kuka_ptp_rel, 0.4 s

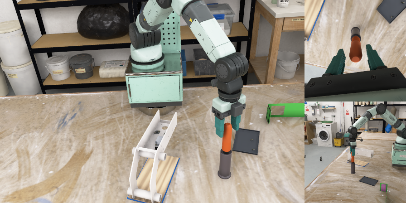R joints -25 45 9 85 -8 50 6, 481 256 971, 1 1 -100, -51 86 0, 53. Camera 1247 88 1579, -84 -8 -54, -4 100 -8

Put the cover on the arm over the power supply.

PTP_REL {A1 0.25, A2 -3.38, A3 0.42, A4 -1.42, A5 0.57, A6 4.76, A7 -0.42}
GRIP(56.4)
